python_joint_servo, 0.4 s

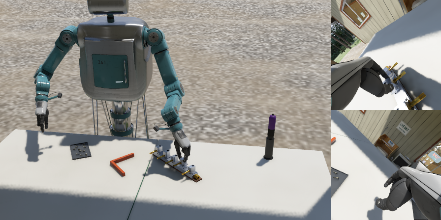R joints 0 41 -13 120 23 -55 24, 446 -269 905, 19 7 -98, 97 15 20, 25, tips 15 19 124, 15 75 125, 6 44 74. L joints 23 23 -3 78 -5 -71 51, 521 448 831, 0 0 -100, -65 -76 0, 6, tips 15 -32 124, 16 -62 125, 7 -45 63. Torso joints 379. Base. Camera 2079 647 1841, -89 -16 -43, -16 99 -2
right.servo_j([0.005, 0.712, -0.231, 2.091, 0.402, -0.955, 0.423])
right.gripper.move(0.025)
right.move_thumb(0.015, 0.019, 0.124)
right.move_index(0.015, 0.075, 0.125)
right.move_middle(0.006, 0.044, 0.074)
left.servo_j([0.397, 0.404, -0.059, 1.356, -0.091, -1.240, 0.888])
left.gripper.move(0.006)
left.move_thumb(0.015, -0.032, 0.124)
left.move_index(0.016, -0.062, 0.125)
left.move_middle(0.007, -0.045, 0.063)
torso.move(0.379)
base.move(0.000, 0.000, 0.000)

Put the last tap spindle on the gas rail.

right.servo_j([-0.002, 0.711, -0.237, 2.097, 0.365, -0.949, 0.414])
right.move_thumb(0.016, 0.020, 0.124)
left.servo_j([0.394, 0.398, -0.063, 1.336, -0.106, -1.218, 0.899])
left.gripper.move(0.000)
left.move_thumb(0.017, -0.043, 0.120)
left.move_index(0.017, -0.050, 0.121)
left.move_middle(0.007, -0.044, 0.063)
